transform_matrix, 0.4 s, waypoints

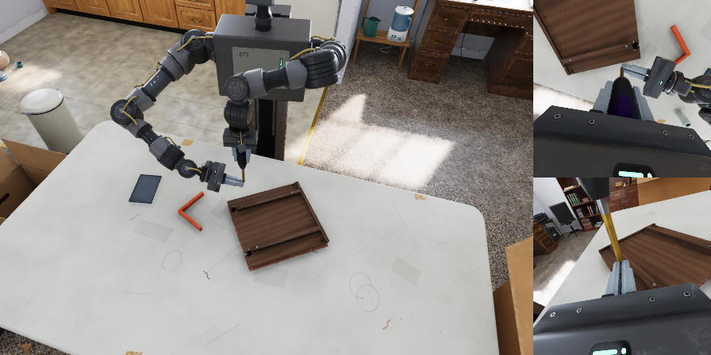R 470 -36 128, 0 97 -26, 100 0 0, 2. L 472 -25 273, 0 0 -100, 0 -100 0, 33. Base. Camera 1305 149 1166, -64 -7 -76, -11 99 1
right matrix: 0.001 1.000 0.000 0.470 0.261 0.000 0.965 -0.036 0.965 -0.001 -0.261 0.128; gripper: 0.002
left matrix: 1.000 0.002 -0.004 0.472 0.002 -1.000 0.004 -0.025 -0.004 -0.004 -1.000 0.273; gripper: 0.033
base: 0.000 0.000 0.000

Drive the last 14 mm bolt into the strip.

right matrix: -0.001 1.000 -0.001 0.469 0.054 0.001 0.999 -0.035 0.999 0.001 -0.054 0.128; gripper: 0.004
left matrix: 1.000 0.001 0.000 0.472 0.001 -1.000 0.001 -0.025 0.000 -0.001 -1.000 0.268; gripper: 0.000
